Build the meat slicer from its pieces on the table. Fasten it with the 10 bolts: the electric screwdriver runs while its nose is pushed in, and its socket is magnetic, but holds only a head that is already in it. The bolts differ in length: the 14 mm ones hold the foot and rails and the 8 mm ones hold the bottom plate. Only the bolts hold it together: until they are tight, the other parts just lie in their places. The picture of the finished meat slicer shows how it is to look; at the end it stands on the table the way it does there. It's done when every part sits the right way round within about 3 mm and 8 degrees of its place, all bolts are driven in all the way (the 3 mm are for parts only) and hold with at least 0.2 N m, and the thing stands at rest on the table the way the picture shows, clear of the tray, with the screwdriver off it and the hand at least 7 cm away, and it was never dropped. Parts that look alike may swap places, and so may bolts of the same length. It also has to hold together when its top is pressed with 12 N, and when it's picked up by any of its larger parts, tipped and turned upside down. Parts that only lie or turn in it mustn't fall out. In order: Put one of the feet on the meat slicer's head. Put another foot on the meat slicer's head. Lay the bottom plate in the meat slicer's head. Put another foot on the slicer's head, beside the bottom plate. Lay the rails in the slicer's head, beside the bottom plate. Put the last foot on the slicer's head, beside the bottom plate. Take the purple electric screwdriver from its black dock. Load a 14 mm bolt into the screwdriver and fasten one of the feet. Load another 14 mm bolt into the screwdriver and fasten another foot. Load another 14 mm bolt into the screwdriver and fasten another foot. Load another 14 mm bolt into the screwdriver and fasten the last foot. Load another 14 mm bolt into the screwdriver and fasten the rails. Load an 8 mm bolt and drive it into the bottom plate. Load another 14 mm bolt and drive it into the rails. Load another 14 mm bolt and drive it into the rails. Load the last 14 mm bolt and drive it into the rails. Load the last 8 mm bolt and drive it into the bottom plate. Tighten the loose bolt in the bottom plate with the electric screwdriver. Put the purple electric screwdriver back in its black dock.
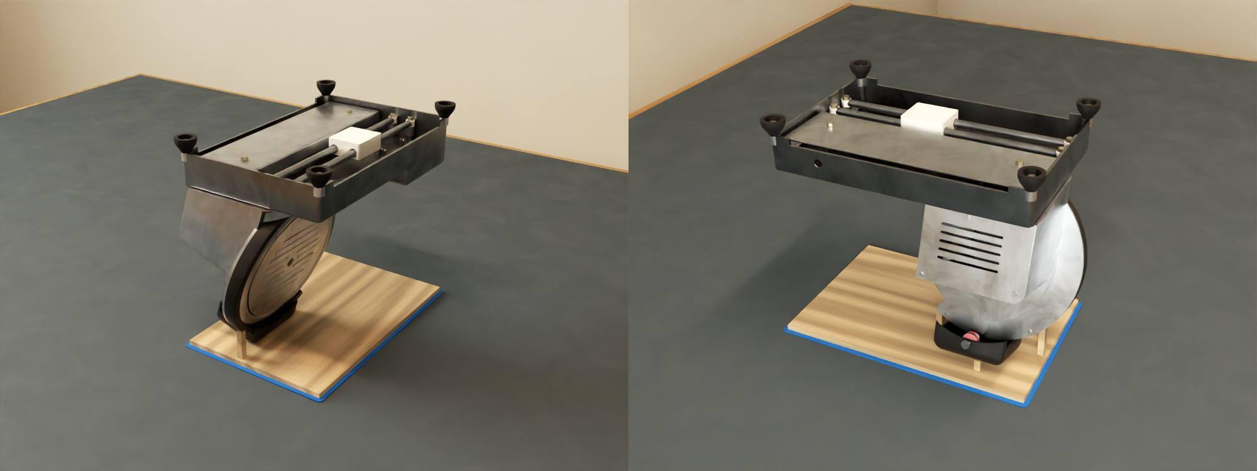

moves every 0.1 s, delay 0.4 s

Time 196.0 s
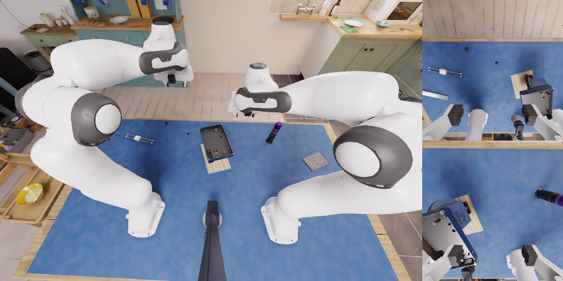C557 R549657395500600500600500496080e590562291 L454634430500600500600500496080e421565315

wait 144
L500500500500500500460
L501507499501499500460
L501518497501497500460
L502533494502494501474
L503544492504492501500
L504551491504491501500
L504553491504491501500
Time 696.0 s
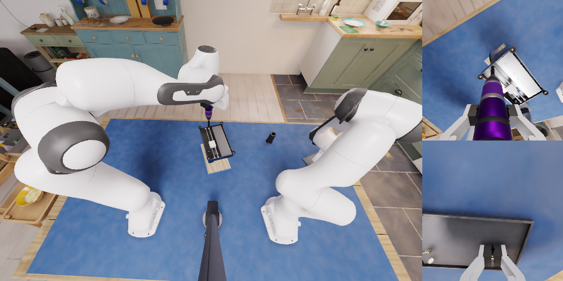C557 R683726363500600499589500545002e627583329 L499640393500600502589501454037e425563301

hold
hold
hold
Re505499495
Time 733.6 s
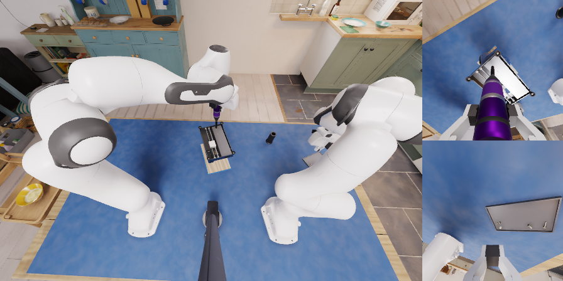C557 R667703365478593472597525507000e615573320 L510639391500600501589500454037e428564305

R522530497512491493500
R512527497508494495500
R504519500504497497500
R500510500502499498500
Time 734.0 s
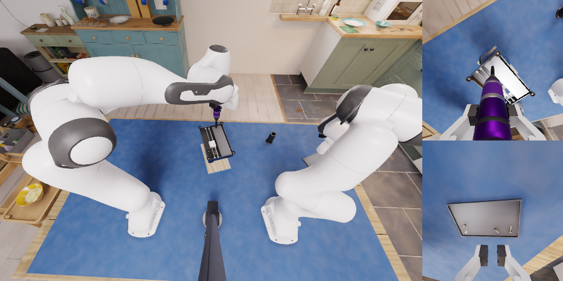C557 R683712363492599488595511528012e621576322 L510639391500600502589500454037e428564305

hold
R500500500
hold
Re508499491
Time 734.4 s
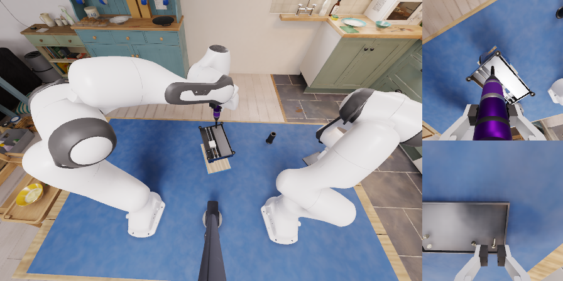C557 R689722362499600499592501538012e629582326 L510639391500600501589500454037e428564305

hold
hold
hold
hold
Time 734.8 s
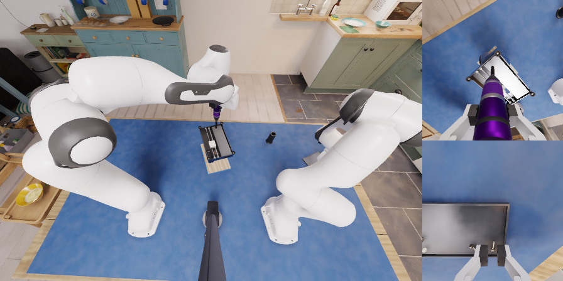C557 R689723362500600500592500538012e629582326 L510639391500600501589500454037e428564305

R500500500
hold
hold
hold
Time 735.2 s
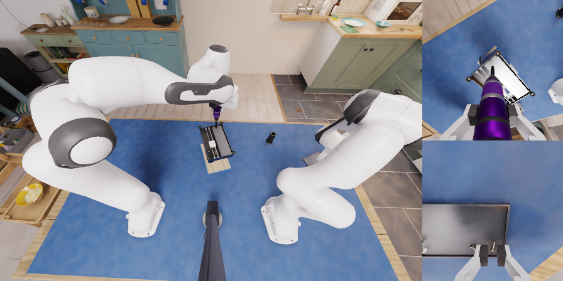C557 R689723362500600499592500538012e631582324 L510639391500600501589500454037e428564305

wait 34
R500502499 L499500500500500499500
R499504499 L499500501
R499505499 L499500501499500499500
R500503500 L499501500
R500502500 L499502500
R500501500 L500502500
hold
